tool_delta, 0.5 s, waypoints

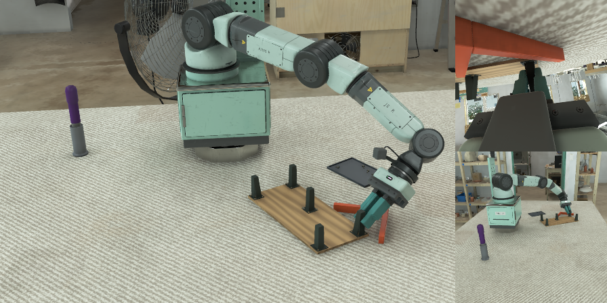R 278 800 1317, -68 63 -37, 48 1 -88, 15. Camera 840, -2 42 91, 100 4 0

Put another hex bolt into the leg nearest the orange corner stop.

R502499502501500501527
